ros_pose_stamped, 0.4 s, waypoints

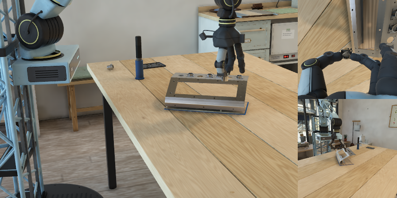R 748 -125 163, 0 -1 -100, 52 85 -1, 20, tips 0 -25 158, 30 100 174, 0 18 160, -30 100 174. Camera 408 -1680 579, 3 95 -31, 100 -4 -3
pose: {position: {x: 0.7476, y: -0.1253, z: 0.1634}, orientation: {x: -0.269, y: -0.963, z: 0.007, w: 0.001}}
gripper: {position: 0.0196}
thumb: {thumb_x: 0.0000, thumb_y: -0.0251, thumb_z: 0.1580}
index: {index_x: 0.0303, index_y: 0.1004, index_z: 0.1737}
middle: {middle_x: 0.0000, middle_y: 0.0179, middle_z: 0.1598}
ring: {ring_x: -0.0303, ring_y: 0.1005, ring_z: 0.1739}

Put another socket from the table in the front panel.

pose: {position: {x: 0.7908, y: 0.0087, z: 0.1586}, orientation: {x: -0.171, y: -0.985, z: 0.005, w: -0.003}}
gripper: {position: 0.0046}
thumb: {thumb_x: 0.0000, thumb_y: -0.0225, thumb_z: 0.1562}
index: {index_x: 0.0303, index_y: 0.1009, index_z: 0.1734}
middle: {middle_x: 0.0000, middle_y: 0.0129, middle_z: 0.1576}
ring: {ring_x: -0.0303, ring_y: 0.1001, ring_z: 0.1741}
